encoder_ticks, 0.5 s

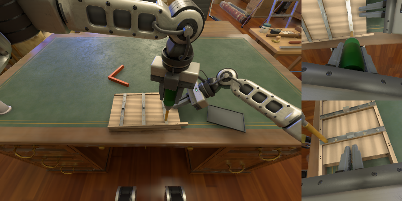R joints 40 44 -50 93 -80 67 -65, 442 -103 49, -3 76 -65, 100 4 1, 5. L joints 103 4 -98 94 -78 83 70, 374 -60 173, 1 0 -100, -31 -95 0, 37. Torso joints 355. Base. Head 0 50. Camera 117 0 464, 64 0 -77, 0 -100 0
2503,2545,1481,3104,1139,2806,1304,5,3222,2099,936,3116,1161,2987,2842,37,355,0,0,2048,2047,2617

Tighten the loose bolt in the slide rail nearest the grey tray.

2504,2545,1481,3103,1139,2807,1304,8,3218,2099,932,3118,1158,2984,2842,0,355,0,0,2048,2048,2617
